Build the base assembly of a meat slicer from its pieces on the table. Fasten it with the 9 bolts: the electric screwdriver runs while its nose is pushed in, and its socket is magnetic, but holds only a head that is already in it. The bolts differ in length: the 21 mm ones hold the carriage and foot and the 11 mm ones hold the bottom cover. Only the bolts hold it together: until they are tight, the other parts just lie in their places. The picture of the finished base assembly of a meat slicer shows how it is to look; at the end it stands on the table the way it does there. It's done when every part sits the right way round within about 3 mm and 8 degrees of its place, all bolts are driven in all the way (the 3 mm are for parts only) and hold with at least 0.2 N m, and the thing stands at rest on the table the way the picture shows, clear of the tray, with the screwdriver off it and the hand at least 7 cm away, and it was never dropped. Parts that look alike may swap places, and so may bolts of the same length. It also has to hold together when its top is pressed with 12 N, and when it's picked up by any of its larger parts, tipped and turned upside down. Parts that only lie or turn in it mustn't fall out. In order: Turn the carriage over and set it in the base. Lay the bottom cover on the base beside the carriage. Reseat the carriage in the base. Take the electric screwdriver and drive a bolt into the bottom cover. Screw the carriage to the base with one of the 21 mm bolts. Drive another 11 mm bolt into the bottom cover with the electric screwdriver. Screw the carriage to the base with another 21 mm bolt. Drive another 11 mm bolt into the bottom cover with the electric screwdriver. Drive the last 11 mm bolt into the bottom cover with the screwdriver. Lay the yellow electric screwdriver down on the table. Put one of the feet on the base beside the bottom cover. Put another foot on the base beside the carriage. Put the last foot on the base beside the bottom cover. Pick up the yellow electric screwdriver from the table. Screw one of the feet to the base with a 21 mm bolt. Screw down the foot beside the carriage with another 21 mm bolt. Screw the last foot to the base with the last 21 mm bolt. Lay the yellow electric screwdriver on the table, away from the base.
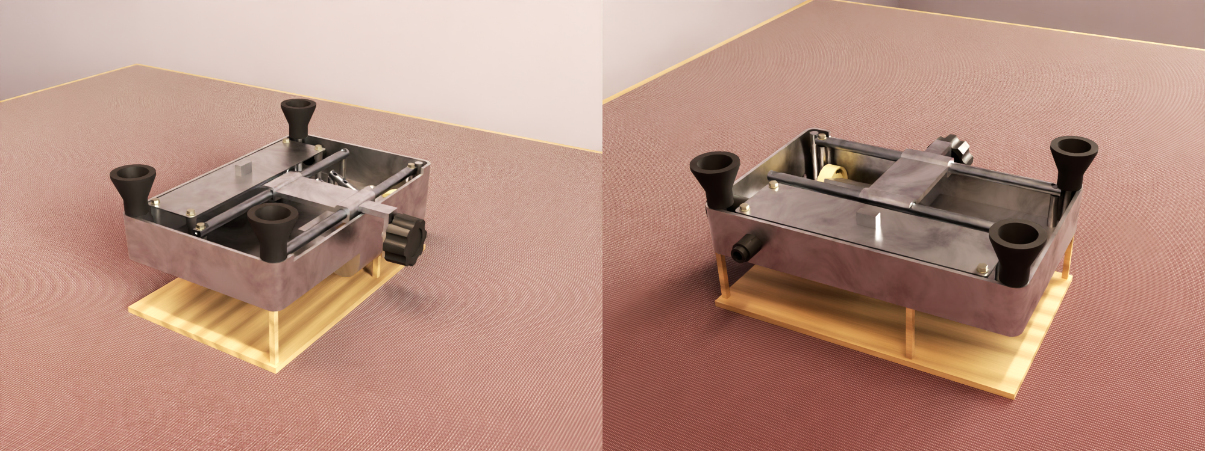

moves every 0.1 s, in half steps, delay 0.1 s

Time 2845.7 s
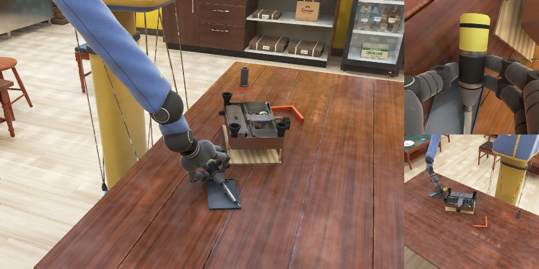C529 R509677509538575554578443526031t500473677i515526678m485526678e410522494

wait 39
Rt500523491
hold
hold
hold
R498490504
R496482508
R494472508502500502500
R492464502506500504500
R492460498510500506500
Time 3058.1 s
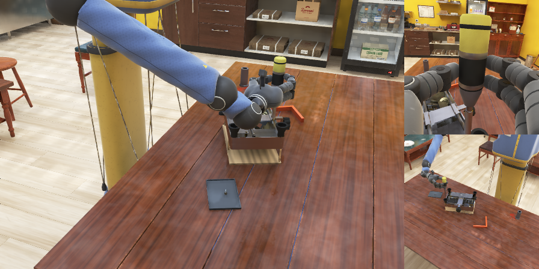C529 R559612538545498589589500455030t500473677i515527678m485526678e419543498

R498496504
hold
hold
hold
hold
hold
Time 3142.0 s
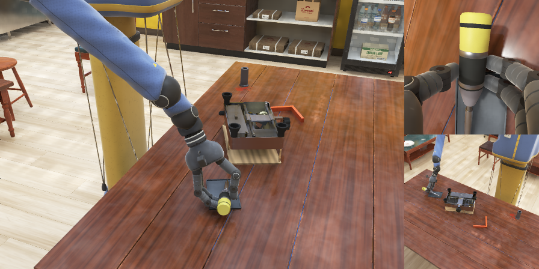C529 R516678476542586471410543498031t500473676i515527678m485527678e397529496

R500494502500502502500
hold
hold
hold
hold
hold
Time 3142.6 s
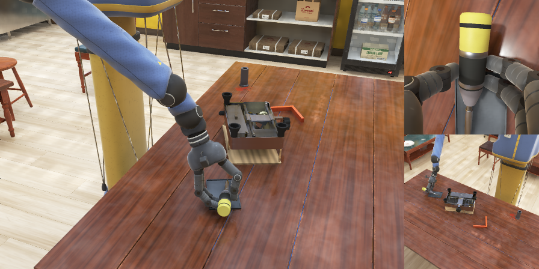C529 R516678476539588472409541500031t500473676i515527678m485527678e398529496

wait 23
Ri500482494
hold
hold
hold
hold
hold
hold
hold
hold
hold
hold
hold
hold
hold
hold
hold
hold
hold
hold
hold
hold
hold
hold
R498492502
R498486498
R498480494498500502500
R500476494498502506500
R504474500496504512500
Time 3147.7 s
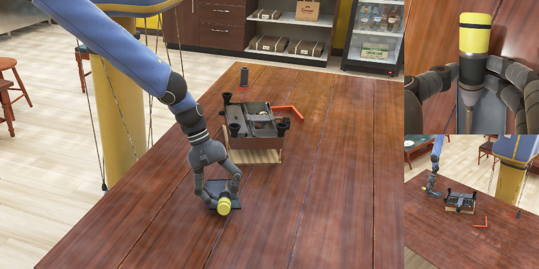C529 R516676474538588472408540500031t500473676i515527678m485527678e397528496

R510472504492506518500
R516470508490506524500
R516470508490506524500
R514474508490508522500
R510478508492506518500
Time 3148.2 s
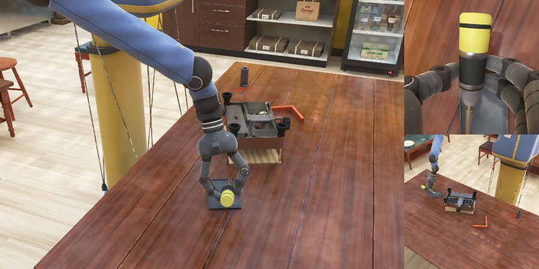C529 R518670474521591464403524502031t500473676i515527678m485527678e405531495

R508482506494504514500
R504488504
hold
hold
hold
hold
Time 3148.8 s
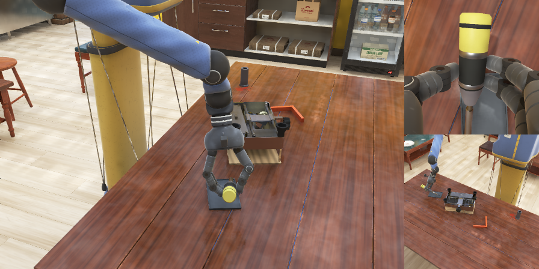C529 R520668475513591461401516504031t500473676i515527678m485527678e412535495

hold
hold
hold
hold
hold
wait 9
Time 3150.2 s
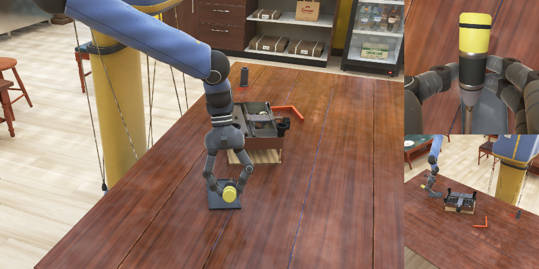C529 R520668475513591461401516504031t500473676i515527678m485527678e412535495

hold
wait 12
Rt500519494
hold
hold
Rt500520493
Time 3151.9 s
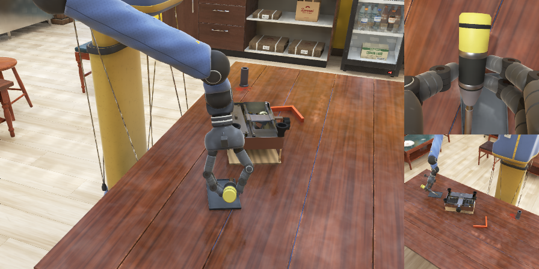C529 R520668475513591461401516504031t500473677i515526678m485526678e412535495

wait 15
Ri500483494
hold
hold
R500492506502502500500
R500486514506508496500
R502478522510516494500
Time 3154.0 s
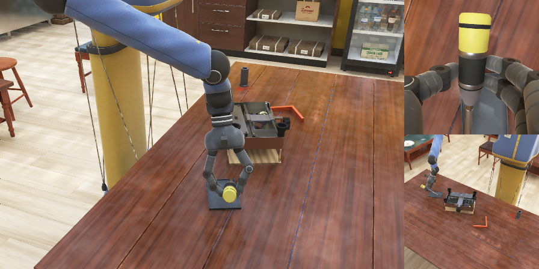C529 R520668475513591461401516505031t500473677i515526677m485526678e412535495

R500472530516522492500
R502466536520524488500
R502464538522526488500
R504464538522528488500
R506466538522528488500
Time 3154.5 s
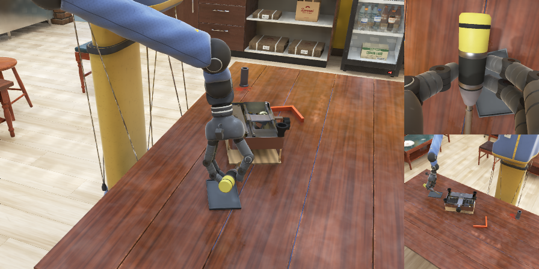C529 R520662483515595472406522527031t500473677i515526677m485526678e409532495

R502468538522528488500
R502466538522528488500
R500464538522528488500
R502464540524528490500
R502464540524528492500
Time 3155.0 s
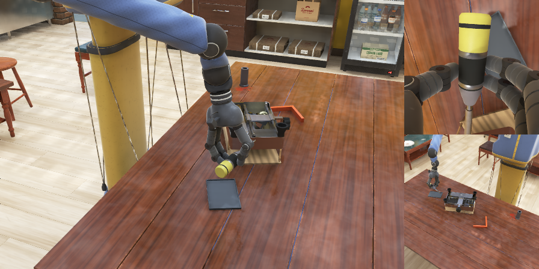C529 R522655493520597487420524555031t500473677i515526677m485526678e405528495

R502468540524528494500
R502472540524528496500
R502472538526528496500
R500470538526528496500
R498472538524528498500
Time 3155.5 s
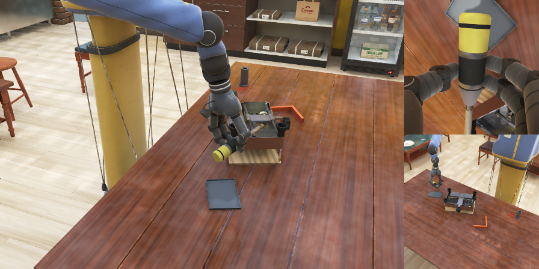C529 R523648504524597503439513578031t500473677i515526677m485526678e401524495

R500472538524528498500
R502472536526528496500
R500472536526528496500
R500474538526526500500
R502476538526526502500
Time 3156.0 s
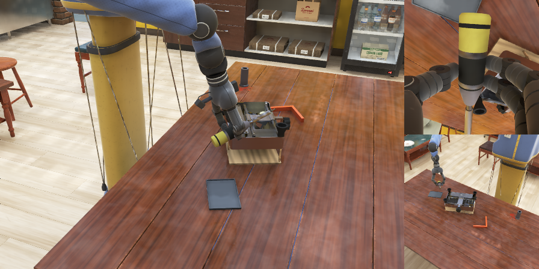C529 R523641514530594517462495592031t500473677i515526677m485526678e397520495

R504476538526526504500
R502476536526526504500
R502476536528524504500
R500476538528524504500
R500476538528526506500
